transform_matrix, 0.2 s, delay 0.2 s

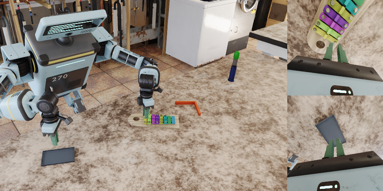R 548 -269 111, 0 0 -100, 77 -64 0, 10. L 587 214 72, 0 0 -100, 94 -33 0, 16. Base. Camera 1482 -535 915, -66 54 -53, 62 78 3
right matrix: 0.640 0.768 0.000 0.548 0.768 -0.640 -0.001 -0.269 -0.001 0.001 -1.000 0.111; gripper: 0.010
left matrix: 0.331 0.944 0.000 0.587 0.944 -0.331 -0.001 0.214 -0.001 0.001 -1.000 0.072; gripper: 0.016
base: 0.000 0.000 0.000

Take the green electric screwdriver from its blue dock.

right matrix: 0.640 0.769 0.000 0.548 0.769 -0.640 -0.001 -0.269 -0.001 0.001 -1.000 0.110
left matrix: 0.331 0.944 -0.003 0.587 0.944 -0.331 -0.002 0.214 -0.002 -0.002 -1.000 0.081
